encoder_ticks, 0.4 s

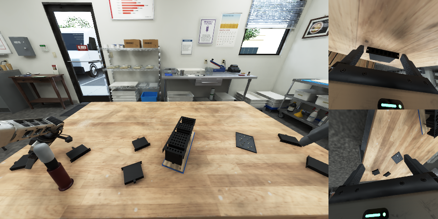R joints 124 78 -87 134 -81 97 -84, 347 -282 294, 42 0 -91, 58 77 27, 110. L joints 87 65 -126 44 -100 71 -71, 346 731 20, -31 51 -80, -85 -52 0, 103. Torso joints 335. Base. Camera 129 22 478, 87 22 -45, 24 -97 0
3458,2932,1055,3570,1130,3150,1097,110,3036,2791,612,2550,908,2852,1246,103,335,0,0,2048

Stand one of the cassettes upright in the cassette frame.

3458,2932,1055,3570,1130,3150,1097,110,3029,2788,613,2545,912,2847,1246,103,335,0,0,2048
